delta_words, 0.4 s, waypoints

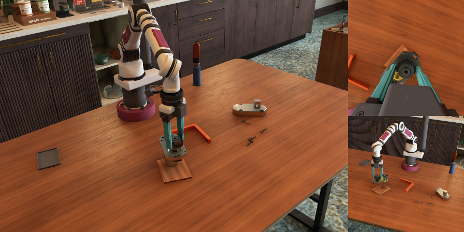R -29 592 904, 1 100 1, -62 1 -79, 49. Camera 737, -3 49 87, 100 5 0

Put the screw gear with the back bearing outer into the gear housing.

R down 2 tipaway 0 close 10
